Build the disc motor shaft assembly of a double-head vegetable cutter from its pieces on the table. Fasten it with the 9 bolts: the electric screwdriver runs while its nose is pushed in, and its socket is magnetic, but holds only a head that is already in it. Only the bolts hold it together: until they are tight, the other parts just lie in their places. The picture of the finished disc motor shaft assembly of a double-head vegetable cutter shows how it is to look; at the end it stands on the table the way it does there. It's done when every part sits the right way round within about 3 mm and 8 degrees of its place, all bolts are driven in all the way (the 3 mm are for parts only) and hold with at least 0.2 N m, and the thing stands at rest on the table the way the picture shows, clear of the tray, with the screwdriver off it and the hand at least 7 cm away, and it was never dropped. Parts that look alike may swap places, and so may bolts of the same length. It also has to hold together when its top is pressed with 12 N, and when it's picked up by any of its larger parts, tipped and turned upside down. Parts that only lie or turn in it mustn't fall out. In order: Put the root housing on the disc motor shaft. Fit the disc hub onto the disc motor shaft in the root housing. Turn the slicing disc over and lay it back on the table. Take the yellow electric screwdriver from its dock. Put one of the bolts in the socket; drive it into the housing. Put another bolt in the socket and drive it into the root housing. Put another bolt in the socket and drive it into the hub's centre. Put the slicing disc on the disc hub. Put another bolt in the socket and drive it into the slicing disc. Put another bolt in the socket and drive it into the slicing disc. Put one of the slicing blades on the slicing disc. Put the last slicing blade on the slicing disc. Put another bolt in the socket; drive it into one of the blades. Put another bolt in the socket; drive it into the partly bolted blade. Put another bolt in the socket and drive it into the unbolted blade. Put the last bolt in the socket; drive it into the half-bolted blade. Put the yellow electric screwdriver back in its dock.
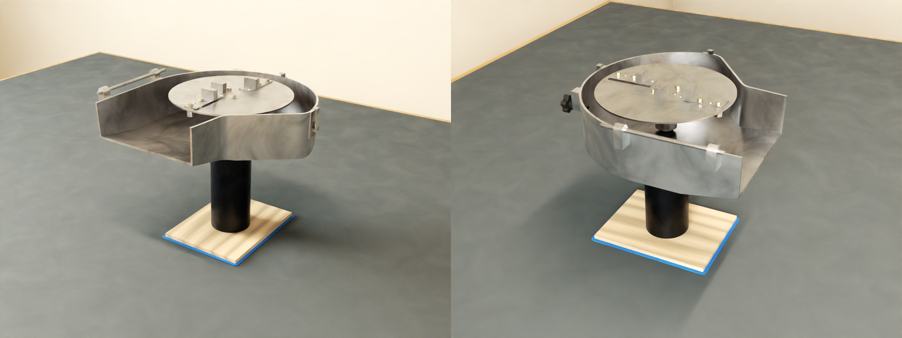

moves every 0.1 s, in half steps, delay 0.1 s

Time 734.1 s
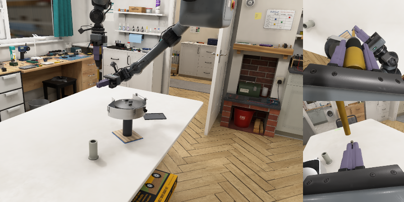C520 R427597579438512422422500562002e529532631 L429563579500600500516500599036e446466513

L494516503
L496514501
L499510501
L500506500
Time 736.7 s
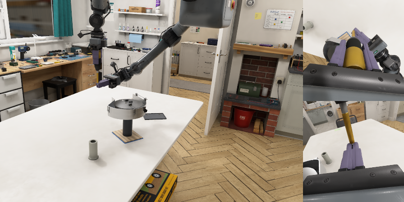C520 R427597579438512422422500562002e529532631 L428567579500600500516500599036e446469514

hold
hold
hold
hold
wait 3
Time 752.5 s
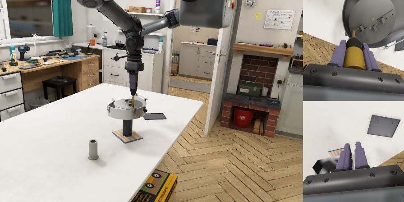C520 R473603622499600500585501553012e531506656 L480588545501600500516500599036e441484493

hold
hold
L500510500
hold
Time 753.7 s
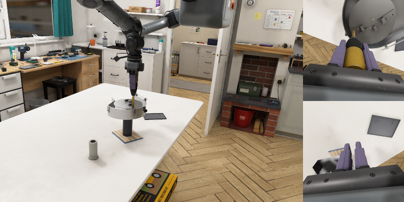C520 R473603622499600500585501553012e531506656 L480589545501600500516500599036e441485493

hold
hold
hold
hold
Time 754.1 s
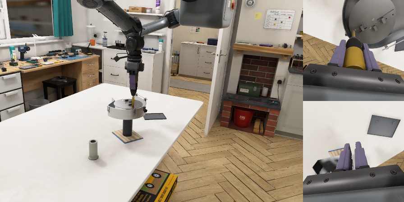C520 R473603622499600500585501553012e531506656 L480589545500600500516500599036e441485493

hold
hold
hold
hold
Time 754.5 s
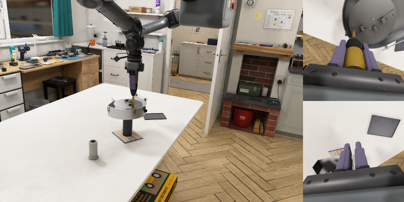C520 R473603622499600500585501553012e531506656 L480589545500600500516500599036e441485493

hold
hold
hold
hold
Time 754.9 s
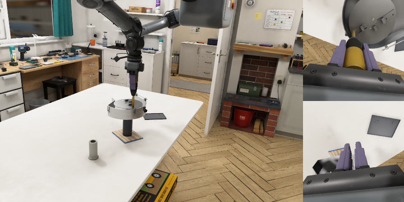C520 R473603622499600500585501553012e531506656 L480589545500600500516500599036e441485493

hold
hold
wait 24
R503504503500494500500 L500504500
R507510505501486499500 L500496500
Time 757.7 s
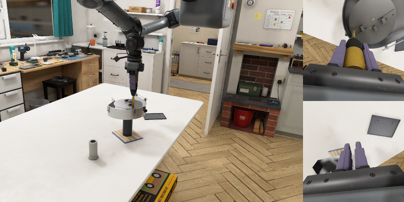C520 R473603622499600500584501554012e531506656 L480589545500600500516500599036e441485493

R512520508503476497495 L500482500
R519532512503462497500 L499468499
R527544516503446495500 L493454504
R533552522505436493500 L484448512
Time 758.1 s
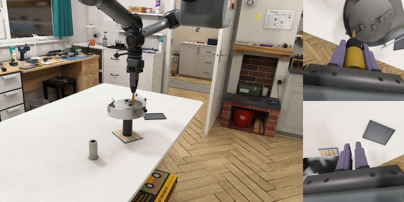C520 R477609624501600502569497572008e532507656 L480584545500600500516499599036e440482492

R534558523503430495500e499502499 L471450521
R537558523502428493500 L456458532
R535558525502428490500 L440468541e500466506
R537560523502428490500e493510490 L428474546
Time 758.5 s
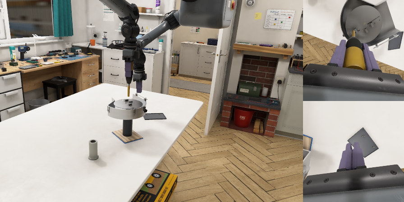C520 R484622629505600506522493597005e532508656 L472574550501600500516500599036e439475492

R537560523502428490500 L425476548
R534558523501428489500 L422476554
R538562522499428487500 L425480551
R537558523499428487500 L425476551
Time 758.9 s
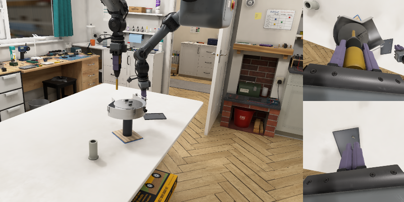C520 R492636633510599511466493594005e529511653 L455569562501600500516500599036e440469496

R531556523499436487500 L424478550
R526556517498446489500 L425478551
R521550511498458491500e500532473 L431480549
R514542509500472494500 L440482541
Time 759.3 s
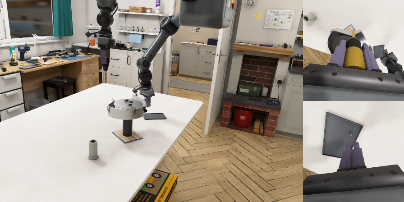C520 R499649637513598515427499569005e526516647 L438564573501600500516500599036e442467504

R508532506500486497500 L454486530
R501522501 L469488520
R500512503 L481492512
L493496504500502500500
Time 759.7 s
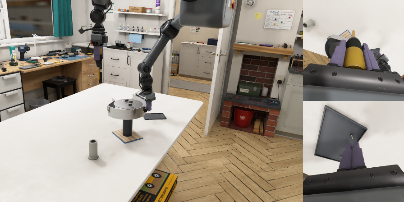C520 R501655638513598516421500561005e527521642 L429562579500600500516500599036e445466512

hold
hold
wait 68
R500502500
R500510500
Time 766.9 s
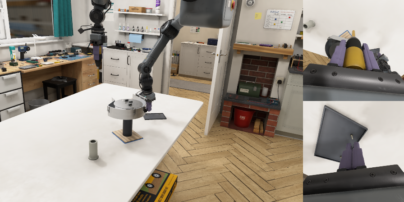C520 R501655638513598516421500562005e527521642 L429562579500600500517500599036e446466513

R499518499
R499522499
R499520499
R500514500
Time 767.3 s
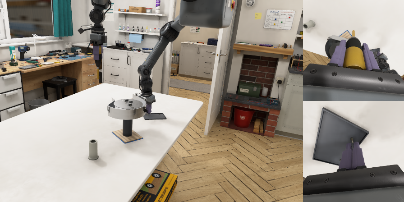C520 R501659638513598516421501562005e526524638 L429562579500600500517500599036e446466513

R499510501
R499508501
R499506499
R496504496
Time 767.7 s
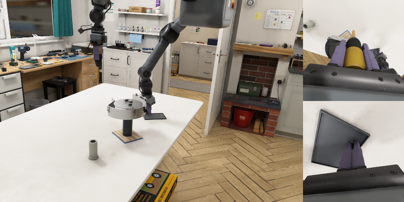C520 R501662638513598516421500562005e526526636 L429562579500600500517500599036e446466513

R493500493
R491498490499500501500
R491498490496500504500
R496498496485500511500
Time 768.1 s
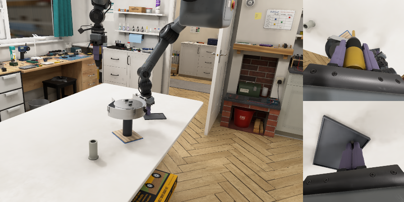C520 R499662636512598515421500562005e526527635 L429562579500600500517500599036e446466513

R501498501479500516500
R504496507482500516500
R501496501485500513504
hold
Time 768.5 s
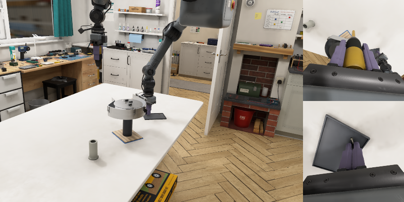C520 R499661636502600503421500561005e531524643 L429562579500600500517500599036e446466513

hold
hold
hold
hold
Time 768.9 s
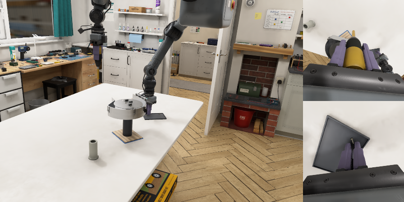C520 R499661636500600501421500561008e533523645 L429562579500600500517500599036e446466513

hold
hold
hold
hold
R500500500
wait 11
R497500500499496501500
R496502498499490501500
R496504498500488500500
